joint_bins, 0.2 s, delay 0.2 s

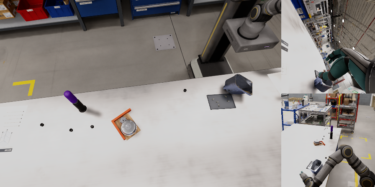R joints 8 37 43 107 -102 96 110, 525 25 131, 18 -69 -71, 67 -44 60, 42, tips 12 12 104, 18 66 105, 3 67 105. Torso joints 429. Base. Camera 884 -860 870, -46 2 -89, 12 99 -4

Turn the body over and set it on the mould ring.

128 128 128 128 128 128 128 132 128 128 128 128 128 128 128 128 128 128 116 91 128
